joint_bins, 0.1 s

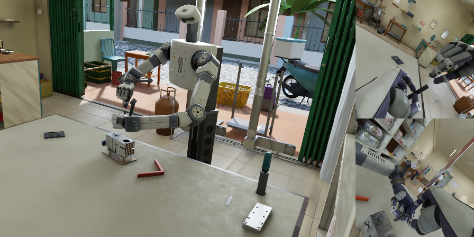R joints 51 14 -65 108 22 -54 33, 523 148 278, 32 34 -88, 57 67 47, 9, tips 15 30 125, 15 64 126, 7 43 74, -10 40 66, -22 39 60. L joints 36 33 -27 64 115 -86 -11, 533 169 211, -61 -71 -34, -76 65 0, 0, tips 18 -37 106, 18 -58 108, 7 -45 64, -10 -43 56, -22 -41 52. Torso joints 761. Base. Camera 1108 1595 778, -50 -80 -34, -86 51 9

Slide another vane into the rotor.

124 127 127 126 121 131 129 0 129 132 127 129 125 127 128 128 126 128 128 126 128 127 126 128 128 128 128 128 128 128 1 128 128 128 128 128 128 128 128 128 128 128 128 128 128 128 128 128 128 128
